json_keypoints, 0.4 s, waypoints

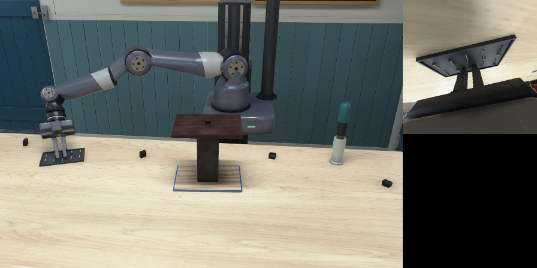R 412 -579 19, 58 28 -77, -44 90 0, 14. Base. Camera 1507 50 649, -90 -11 -43, -11 99 -1
{"arm": {"points": [342.6, -613.2, 110.6, 419.2, -594.3, 18.6, 404.4, -564.1, 18.6]}, "base": [0.0, 0.0, 0.000]}

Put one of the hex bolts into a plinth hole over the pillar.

{"arm": {"points": [342.6, -612.7, 109.7, 416.2, -587.7, 17.7, 407.4, -569.7, 17.7]}, "base": [-0.1, -0.1, 0.000]}
